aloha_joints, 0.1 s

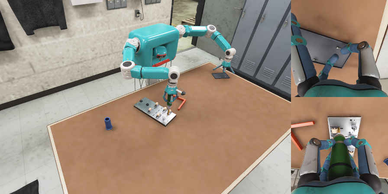R joints 71 57 -59 86 -96 95 -12, 524 -302 158, 0 -3 -100, -58 -81 3, 28, tips 0 -21 121, 22 0 122, 0 20 123, -19 0 122. L joints 57 78 -76 76 -85 66 130, 460 545 24, 0 1 -100, -51 86 1, 11, tips 0 12 111, 96 0 109, 0 -12 111, -95 0 110. Torso joints 405. Base. Camera 1071 -954 895, -60 48 -65, 63 78 0
[0.989, 1.368, -1.329, 1.328, -1.477, 1.145, 2.265, 0.09, 0.000, 0.012, 0.111, 0.096, 0.000, 0.109, 0.000, -0.012, 0.111, -0.095, 0.000, 0.110, 1.244, 0.990, -1.028, 1.508, -1.669, 1.664, -0.204, 0.22, 0.000, -0.021, 0.121, 0.022, 0.000, 0.122, 0.000, 0.020, 0.123, -0.019, 0.000, 0.122, 0.405, 0.000, 0.000, 0.000]

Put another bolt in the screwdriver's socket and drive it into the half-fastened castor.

[0.989, 1.334, -1.344, 1.299, -1.503, 1.146, 2.294, 0.09, 0.000, 0.012, 0.110, 0.096, 0.000, 0.109, 0.000, -0.012, 0.111, -0.096, 0.000, 0.109, 1.270, 1.001, -1.018, 1.515, -1.646, 1.695, -0.197, 0.10, 0.000, 0.009, 0.101, -0.021, -0.004, 0.084, 0.001, -0.021, 0.088, 0.022, -0.005, 0.086, 0.405, 0.000, 0.000, 0.000]
